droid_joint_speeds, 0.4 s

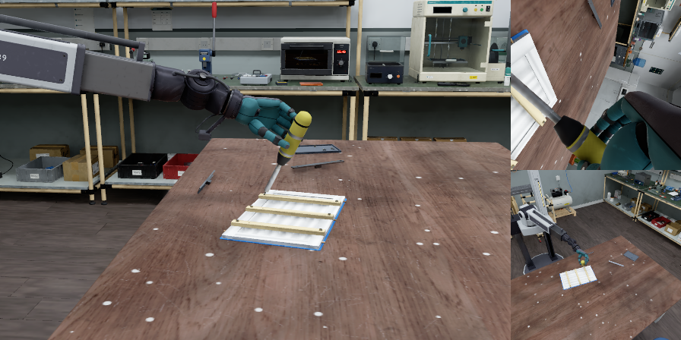R joints -21 78 116 -45 -17 -24, 793 217 908, 74 -48 -47, 52 85 -4, 28, tips 15 23 122, 21 67 123, 4 66 123, -12 66 120, -27 63 108. Torso joints 645. Base. Camera 816 -974 1165, -8 96 -26, 100 8 0

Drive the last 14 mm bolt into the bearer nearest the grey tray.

[-0.20, -0.17, -0.054, -2.11, -0.18, 1.75, 0.86, 0.000, 0.000, 0.000, 0.000, 0.000, 0.000, 0.000, 0.000, 0.000, 0.000, 0.000, 0.000, 0.000, 0.000, 0.000, 0.000, 0.000, 0.000, 0.000]
